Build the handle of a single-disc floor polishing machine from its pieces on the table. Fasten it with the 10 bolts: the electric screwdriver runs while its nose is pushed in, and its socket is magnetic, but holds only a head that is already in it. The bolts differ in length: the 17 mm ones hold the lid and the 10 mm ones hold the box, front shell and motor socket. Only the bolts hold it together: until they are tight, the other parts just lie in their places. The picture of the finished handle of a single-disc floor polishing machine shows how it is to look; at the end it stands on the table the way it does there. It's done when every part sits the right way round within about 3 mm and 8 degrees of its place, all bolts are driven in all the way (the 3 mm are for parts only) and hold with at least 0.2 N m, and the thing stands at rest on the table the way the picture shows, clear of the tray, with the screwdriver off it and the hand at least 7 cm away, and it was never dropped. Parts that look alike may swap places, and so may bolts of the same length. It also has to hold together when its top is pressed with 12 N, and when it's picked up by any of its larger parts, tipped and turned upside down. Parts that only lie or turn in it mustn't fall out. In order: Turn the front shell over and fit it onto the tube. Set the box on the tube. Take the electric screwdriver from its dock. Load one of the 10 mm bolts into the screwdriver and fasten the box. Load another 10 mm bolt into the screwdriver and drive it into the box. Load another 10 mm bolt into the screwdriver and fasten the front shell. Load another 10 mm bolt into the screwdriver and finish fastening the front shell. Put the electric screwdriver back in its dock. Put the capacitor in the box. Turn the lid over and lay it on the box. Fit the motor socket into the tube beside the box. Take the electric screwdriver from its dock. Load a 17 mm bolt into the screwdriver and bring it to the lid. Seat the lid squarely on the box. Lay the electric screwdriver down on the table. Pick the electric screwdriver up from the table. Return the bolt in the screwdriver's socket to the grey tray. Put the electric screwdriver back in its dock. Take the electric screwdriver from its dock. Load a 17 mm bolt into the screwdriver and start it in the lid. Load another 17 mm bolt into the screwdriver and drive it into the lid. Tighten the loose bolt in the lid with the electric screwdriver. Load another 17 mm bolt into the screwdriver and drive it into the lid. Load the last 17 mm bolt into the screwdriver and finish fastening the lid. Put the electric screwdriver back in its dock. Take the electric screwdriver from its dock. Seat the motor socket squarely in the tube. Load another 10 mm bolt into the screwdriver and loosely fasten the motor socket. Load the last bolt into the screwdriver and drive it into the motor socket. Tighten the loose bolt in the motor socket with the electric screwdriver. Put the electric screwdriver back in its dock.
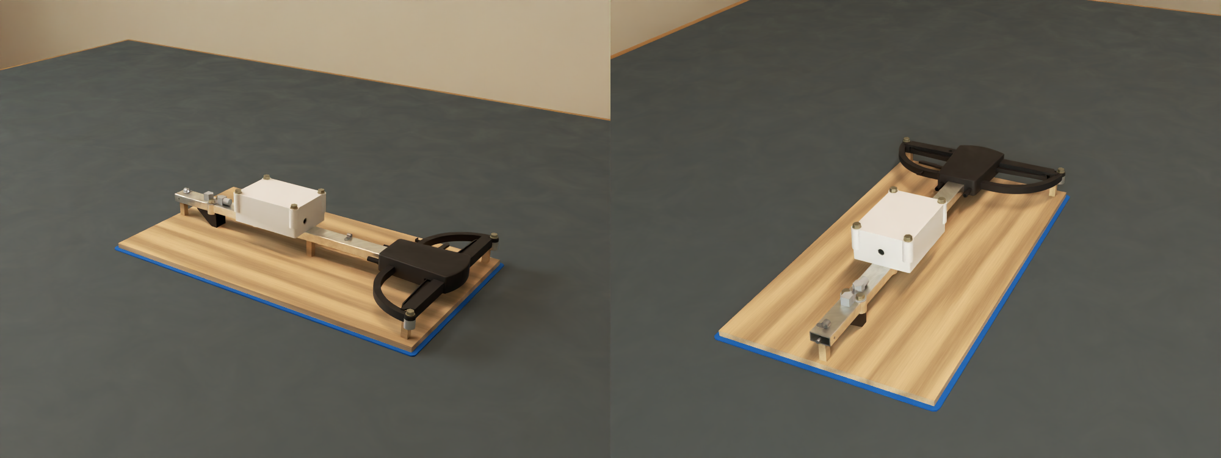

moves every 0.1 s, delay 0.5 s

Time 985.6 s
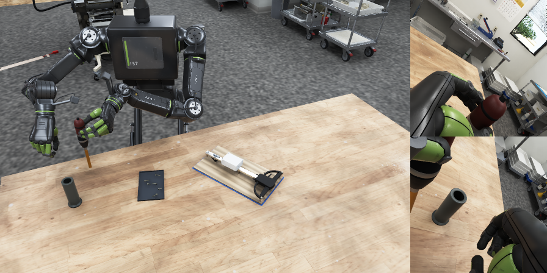C538 R367694468500600500503500400002t517535606i518559608m507543574r490540566l479539559e324676548 L397667467422521441440504580025t515472624i523432625m507431625r490457556l478458551e485691536

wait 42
R498497501 L500497499500501500500
R491494500 L497493494500502500500
R483490498 L493488486500505500500
R475485496 L487482477500508500500e500474480
R473484496 L484478470501510500500e501461473
R477487497 L483475465501511500500e501451472
R486491498 L484476466501511500500m499513495e499452477
R494495500 L487481471500510500500e497458483
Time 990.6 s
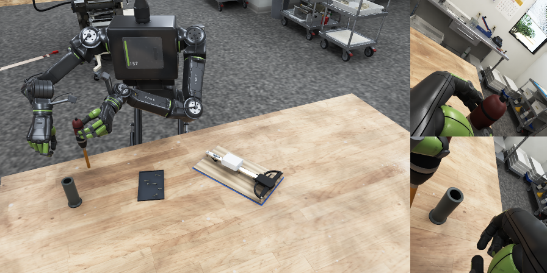C538 R362691467500600500503500400002t517535606i518559608m507543574r490540566l479539559e323675549 L395664463419521445445504583025t515472624i523432625m507431625r490457556l478458551e484689534

L491489480500507500500e497469489
L496495489500504500500
Le499491497
L501499500
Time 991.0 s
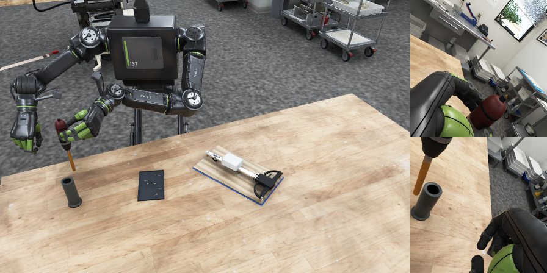C538 R353687466500600500503500400002t517535606i518559608m507543574r490540566l479539559e320671550 L387656450412522457457503590025t515472624i523432625m506431625r490457556l478458551e484671523

hold
hold
hold
hold
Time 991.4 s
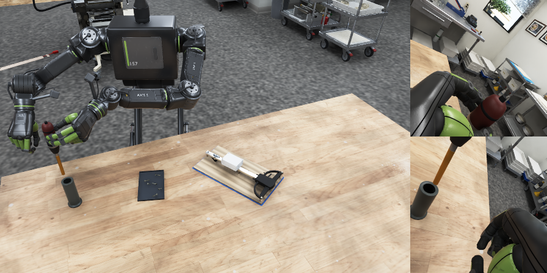C538 R353687466500600500503500400002t517535606i518559608m507543574r490540566l479539559e320671550 L384654444409522464464503593025t515472624i523432625m506431625r490457556l478458551e484662520

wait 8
R501498501
hold
hold
hold
hold
Lt503474491
hold
hold
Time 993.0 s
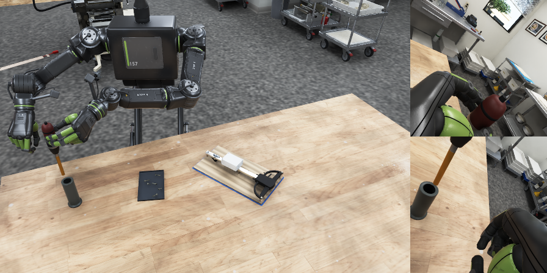C538 R353687466500600500503500400002t517535606i518559608m507543574r490540566l479539559e320671550 L384654444410522464463503593025t515472624i523432625m506431625r490457556l478458551e484662520

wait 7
L502501501
L503504501501500500500e501497499
L504509500
L504510500
L503512500500499500500
L502510500
L501507501e498501500
L501504501
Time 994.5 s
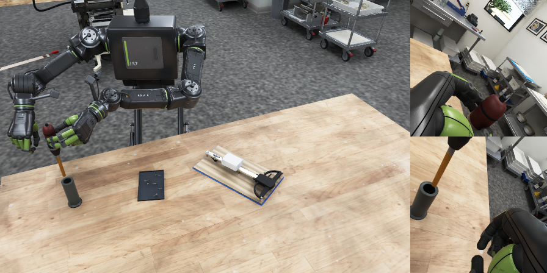C538 R353686466500600500503500400002t517535606i518559608m507543574r490540566l479539559e320671550 L385657444410523464463502593025t515472624i523432625m506431625r490457556l478458551e485662520

L502501501
hold
hold
Lt502474491
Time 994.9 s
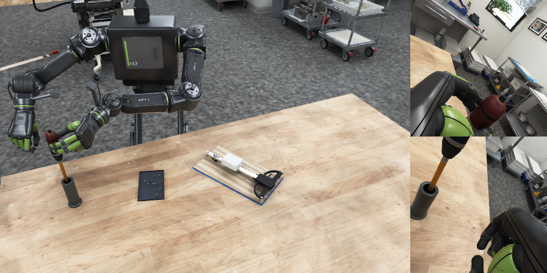C538 R353687466500600500503500400002t517535606i518559608m507543574r490540566l479539559e320671550 L385662443410523463463502593025t515472624i523432625m506431625r490457556l478458551e485665521

hold
hold
L501501502
L501506502t504474491
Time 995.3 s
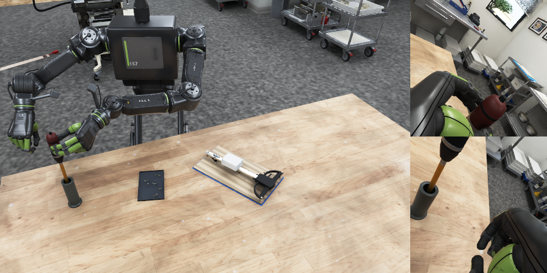C538 R353687466500600500503500400002t517535606i518559608m507543574r490540566l479539559e320671550 L385662443410523463463502593025t515472624i523432625m506431625r490457556l478458551e485665521

L500515502
L500524502e497512505
L500529503e498511505
L501529502500500500500e498510504
